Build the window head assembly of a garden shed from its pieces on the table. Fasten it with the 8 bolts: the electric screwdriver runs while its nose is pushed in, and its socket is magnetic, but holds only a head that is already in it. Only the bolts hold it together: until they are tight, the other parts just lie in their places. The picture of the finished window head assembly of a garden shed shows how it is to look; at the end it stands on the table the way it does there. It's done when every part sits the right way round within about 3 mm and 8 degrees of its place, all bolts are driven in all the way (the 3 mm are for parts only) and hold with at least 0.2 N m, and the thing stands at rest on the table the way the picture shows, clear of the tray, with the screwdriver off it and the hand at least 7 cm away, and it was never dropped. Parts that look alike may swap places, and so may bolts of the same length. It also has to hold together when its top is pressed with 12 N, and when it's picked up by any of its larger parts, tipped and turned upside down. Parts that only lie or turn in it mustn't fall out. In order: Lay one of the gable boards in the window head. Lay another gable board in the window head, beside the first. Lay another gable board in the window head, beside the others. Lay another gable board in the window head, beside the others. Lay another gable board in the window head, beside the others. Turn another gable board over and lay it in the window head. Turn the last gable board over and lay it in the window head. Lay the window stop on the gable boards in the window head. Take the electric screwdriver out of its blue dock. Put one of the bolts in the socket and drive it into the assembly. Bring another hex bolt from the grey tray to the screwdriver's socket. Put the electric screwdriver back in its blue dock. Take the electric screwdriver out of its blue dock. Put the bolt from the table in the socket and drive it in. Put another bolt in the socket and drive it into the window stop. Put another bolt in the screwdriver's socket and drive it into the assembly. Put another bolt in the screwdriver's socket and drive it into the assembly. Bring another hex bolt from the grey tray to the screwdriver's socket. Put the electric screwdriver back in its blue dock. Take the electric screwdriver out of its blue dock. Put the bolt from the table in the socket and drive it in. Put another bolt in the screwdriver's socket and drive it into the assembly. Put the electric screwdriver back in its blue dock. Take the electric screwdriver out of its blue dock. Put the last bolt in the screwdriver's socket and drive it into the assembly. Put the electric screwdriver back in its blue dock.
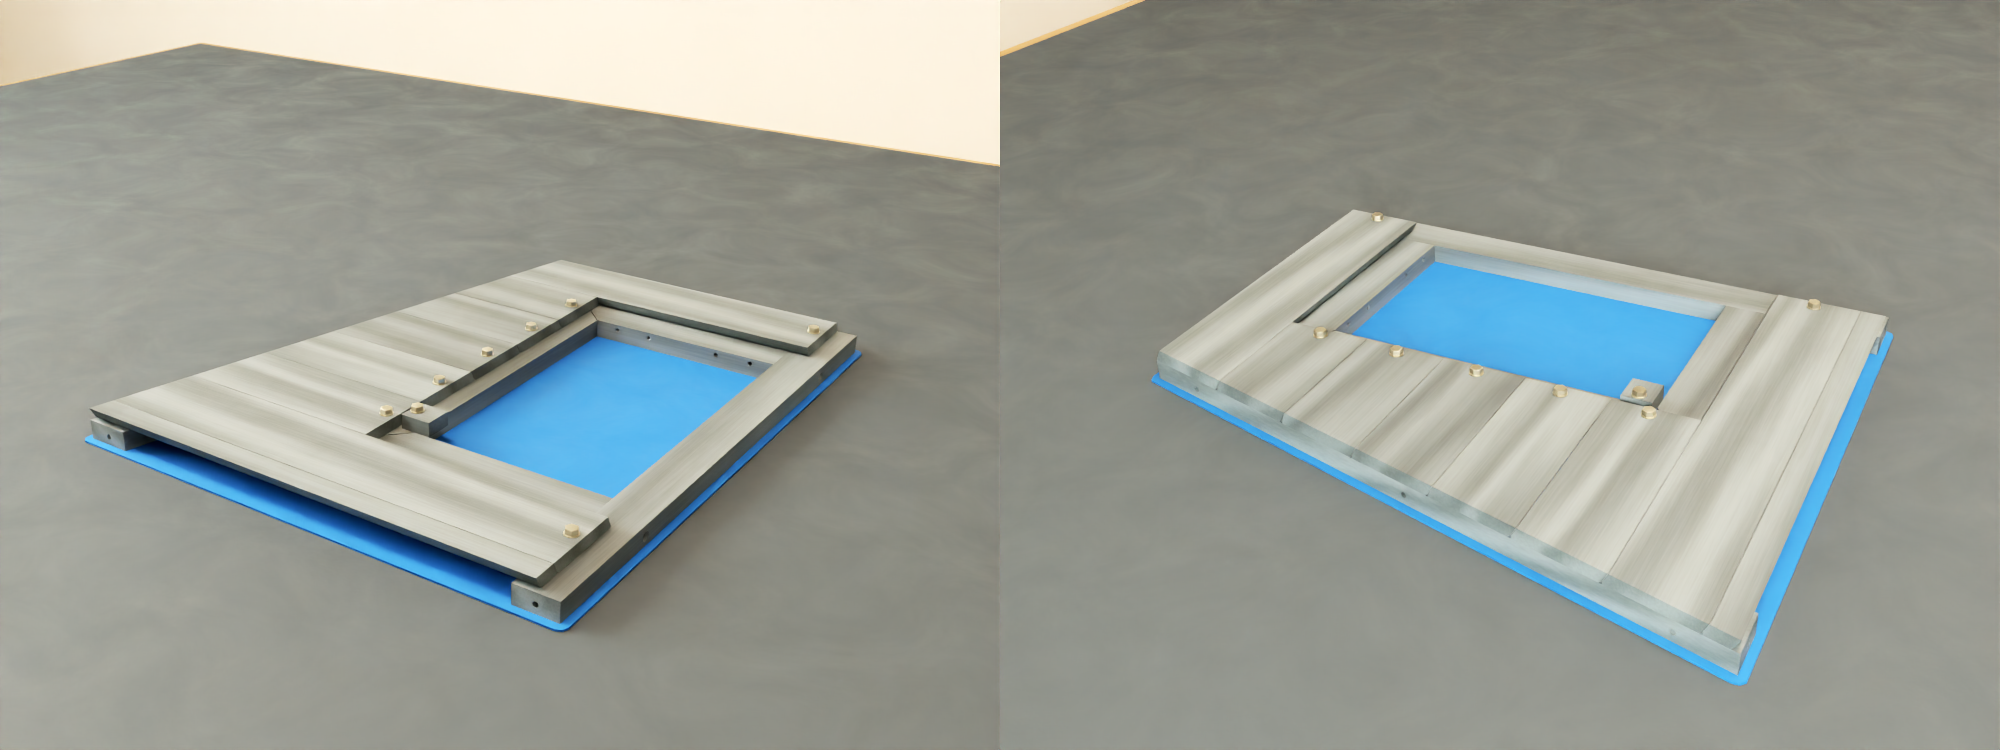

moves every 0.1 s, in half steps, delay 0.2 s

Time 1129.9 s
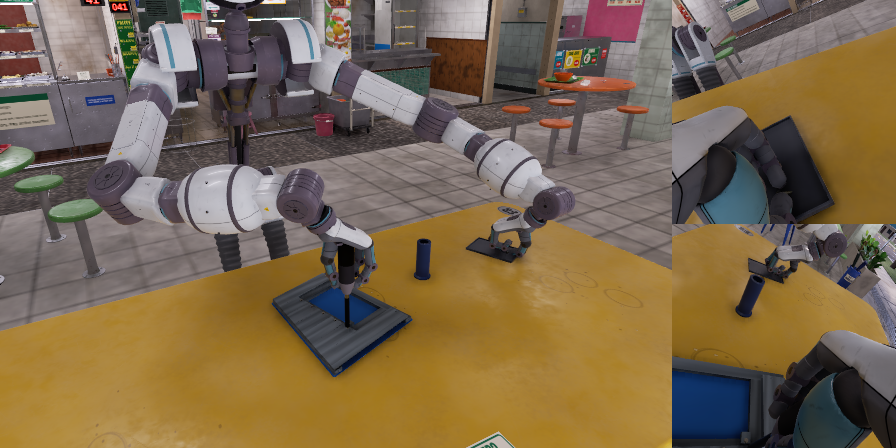C524 R505636478493600500594506533020t522532652i533568653m510578654e379588499 L632672569507599511577501436000t525456633i527427635m509445593e580578618

Lt500495498i501505498
Li501504498m500500496
Lt500497499i500503499m500500496
Lt500500501i500501501m500500496
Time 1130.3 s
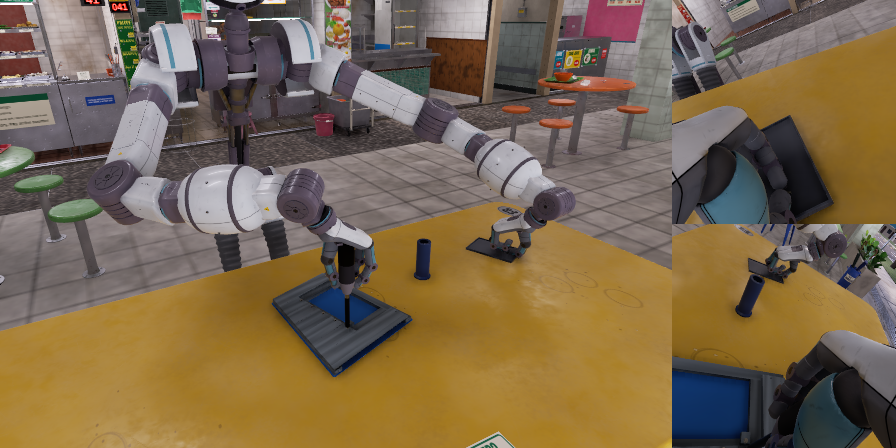C524 R505636478493600500594506533020t522532652i533568653m510578654e379588499 L632673569507599511577502436000t525452631i528431633m509446589e579578618

Lt500499501i500501501m500500496
Lt500498500i500502500m500500496
L500504500t500497499i500503499m500500496
Lt500497499m500500496
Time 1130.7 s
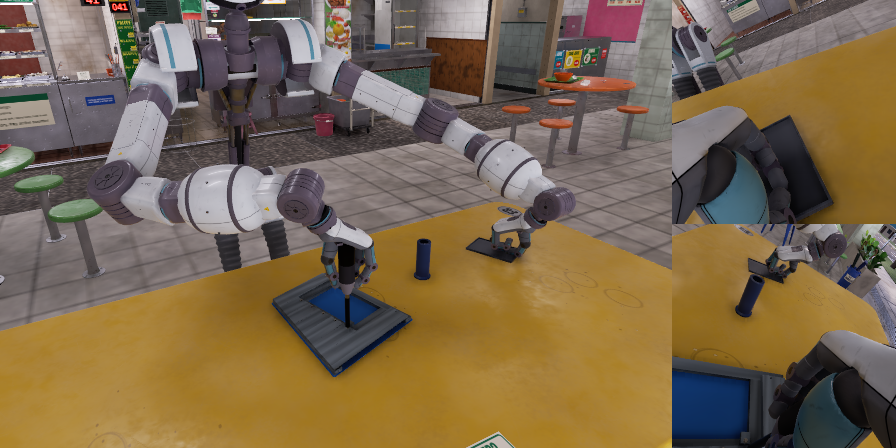C524 R505636478493600500594506533020t522532652i533568653m510578654e379588499 L632673569507599511577502436000t525451631i528433634m509446584e579578618

Lm500499497
Ri498491496 Lm500499498
Lm500499498
hold
hold
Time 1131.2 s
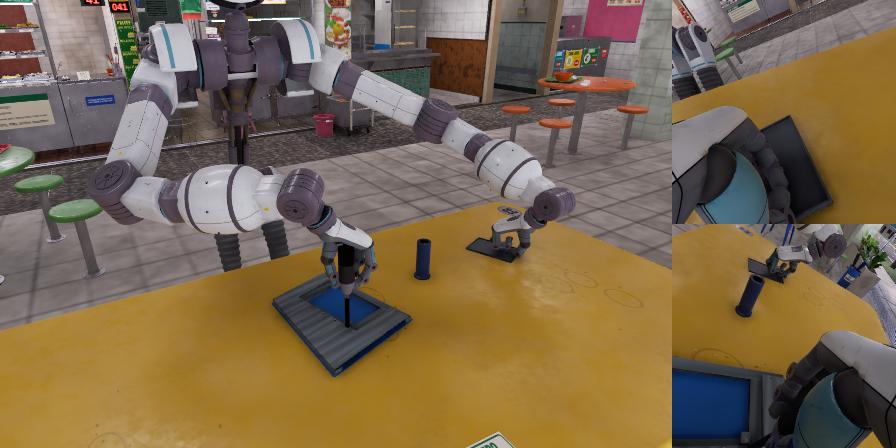C524 R505636478493600500594506533020t522532652i534568653m510578654e379588499 L632673569507599511577502436000t525450631i528433634m509445579e579578617

Lt500497499
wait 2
Li500503499e471562504
hold
L499506506
hold
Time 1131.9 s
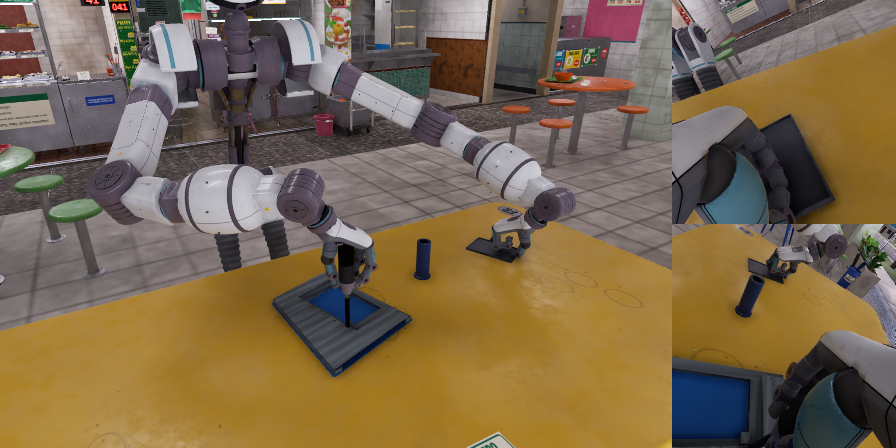C524 R505636478493600500594506533020t522532652i534568653m510578654e379588499 L631673568506599510577502436000t524450632i528433634m509445578e577584618

hold
hold
hold
Rm498480491
Lt501496499
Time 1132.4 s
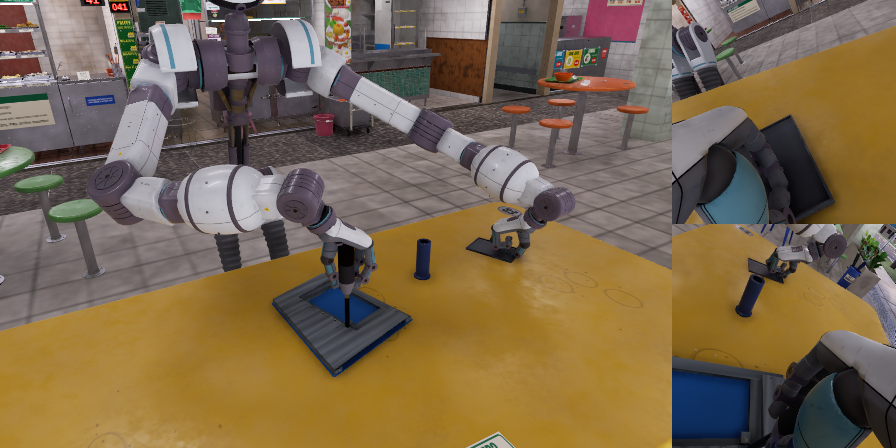C524 R505636478493600500594506533020t522532652i534568653m510578654e379588499 L631673568507599511577502436000t524450632i528433634m509445578e576586618

hold
hold
hold
hold
hold
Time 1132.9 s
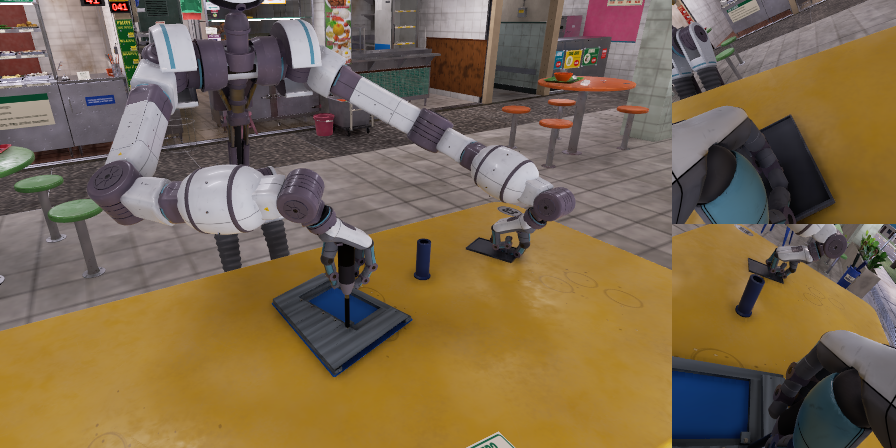C524 R505636478493600500594506533020t522532652i534568653m509578654e379588499 L631673568507599511577502436000t525450632i528433634m509445578e576586618

hold
hold
hold
hold
hold
hold
hold
hold
Ri498492497
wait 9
L501504503t500497499i500502499
L501500503
L501490503t500498499i500502500
L499478502e510486516
L482470500495496502500m500500501
L459468498490490506500t500498500m500500502
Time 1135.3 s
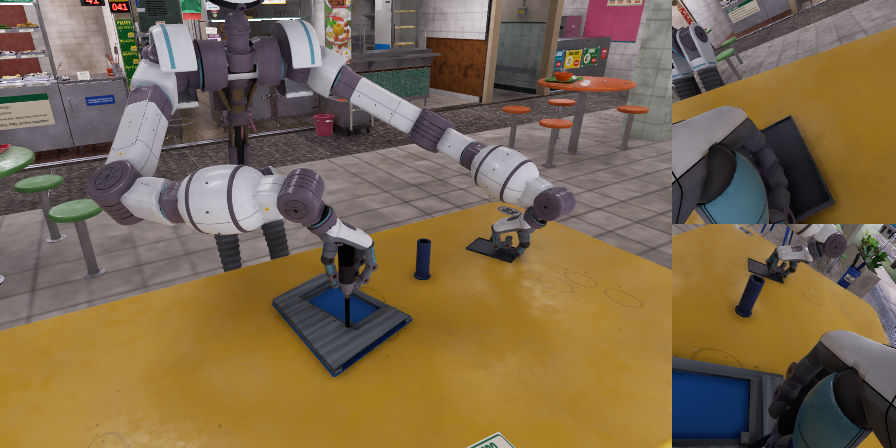C524 R505636478493600500594506533020t522532652i534568653m509578654e379588499 L631671569507599511577502436000t524450632i528433635m509445578e577585620

L430476502487486509500
L408480503484484510500
L399478503483486512500m500500501
L397474502485488513500i500503499
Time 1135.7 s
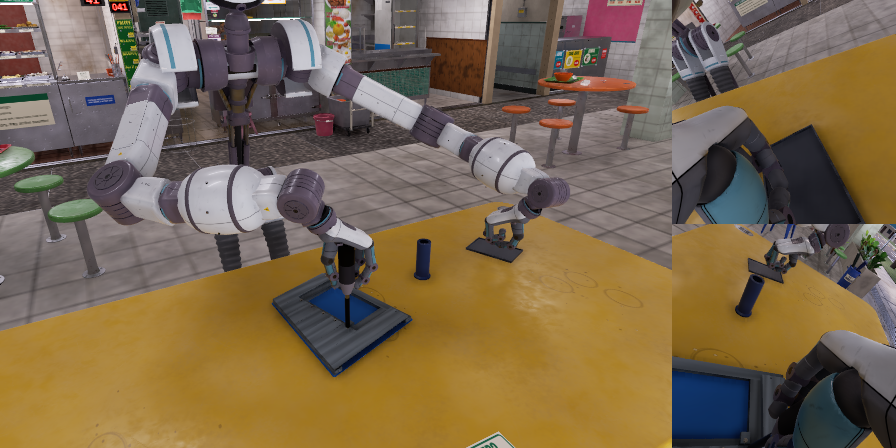C524 R505636478494600500594506533020t522532652i534568653m509578654e379588499 L620665568503600504581500442000t524450633i528433635m509445580e580586638

L397472502486488511500
L398470505486490511500e502494576
L401470504483490512500
L400472501483490512500t501497499
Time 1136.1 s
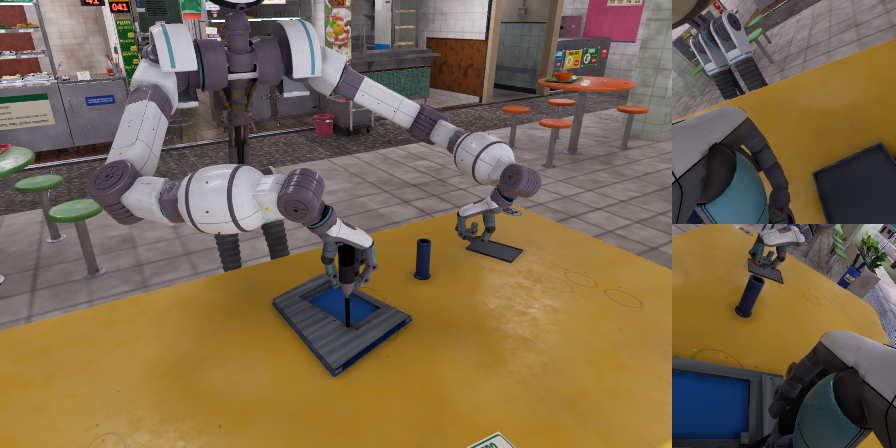C524 R505636478494600500594506533020t522532652i534568653m509578654e379588499 L595659568497600492587498450000t524450633i528434635m509445581e580587656

L399476499482492514500
L396480495481494513500
L397486493476492513500
L398494492473492514500
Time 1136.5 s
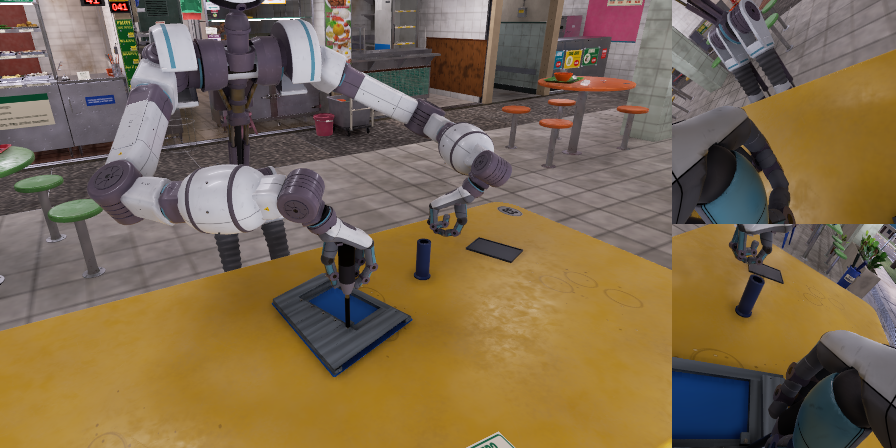C524 R505636478493600500594506533020t522532652i534568653m509578654e379588499 L576654567492598481589498455000t524449633i528434635m509445581e579585669

L403500490471494515500e488498549
Rm498480490 L407506487471494515500
L413514488468494516500
L418524492465496517500
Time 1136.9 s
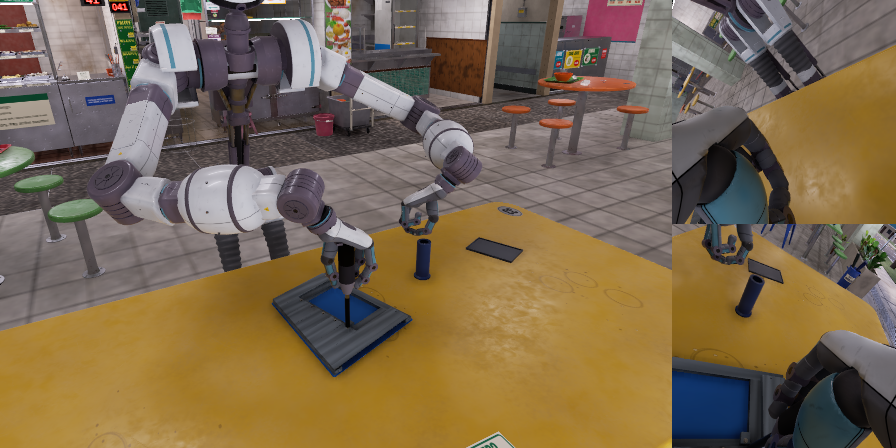C524 R505636478494600500594506533020t522532652i534568653m509578654e379588500 L554653564486592462592497460000t524449633i528434635m509445581e577585680

L425526491464496516500
L430528489464496516500
L437526493464496516500
L443522493465496514500
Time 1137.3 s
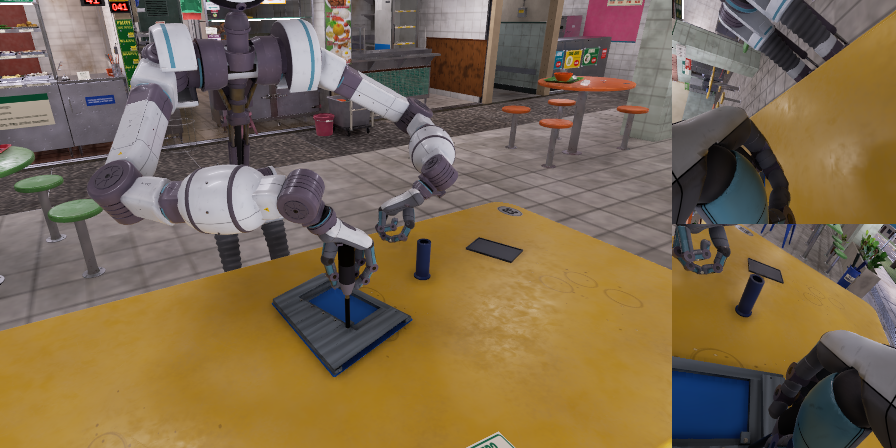C524 R505636478494600500594506533020t522532652i533568653m508577654e379588500 L534658561477576439593498464000t524449633i528434635m509445581e570592689

L455516497470496512500
L466510497475498510500
L477504498483498508500e477520516
L486502498492500503500
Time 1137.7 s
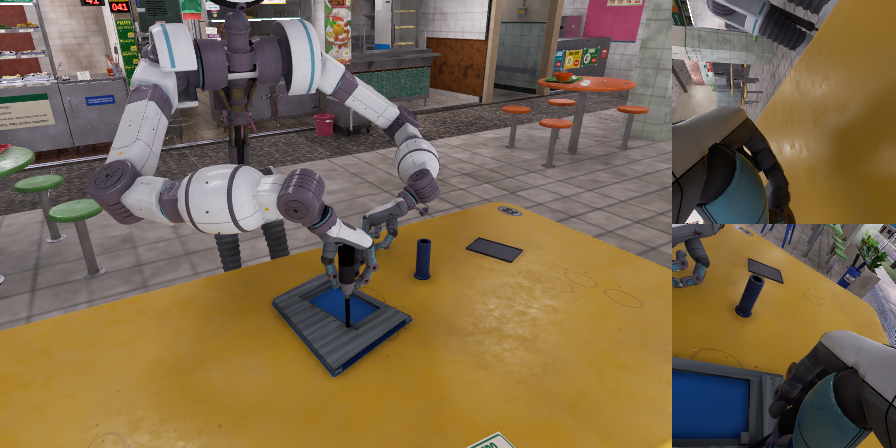C524 R505636478494600500594506533020t522532652i533568653m508577654e379588500 L525661559473560425594500466000t524449633i528434635m509445581e560600696

Rt501529491 L494502499497500501500
hold
hold
hold
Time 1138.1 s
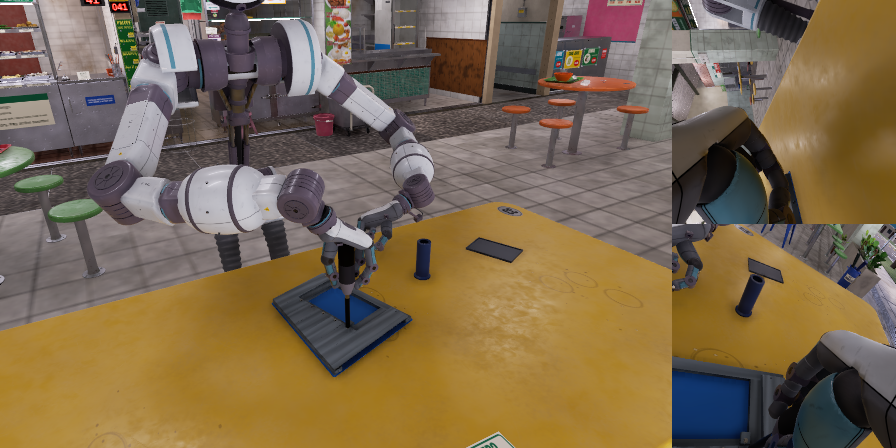C524 R505636477493600500594506533020t522532652i533568653m508577654e379588499 L522661558472555421594500466000t524449633i528434635m509445581e559602697

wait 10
Rt500529491
hold
hold
hold
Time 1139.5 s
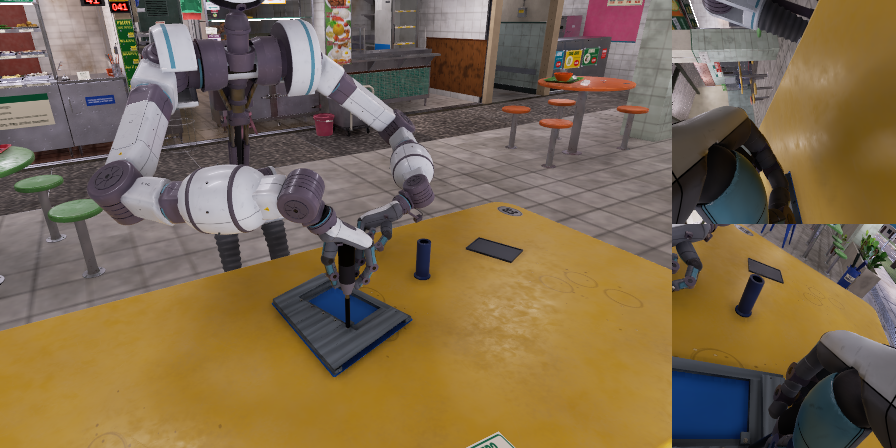C524 R505636478493600500594506533020t522532652i533568653m508578654e379588499 L522661558472555421594500466000t524449633i528434635m509445581e559602697

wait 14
Rt500529491
hold
hold
hold
hold
hold
hold
hold
hold
Rt499529491
Ri498491496
hold
hold
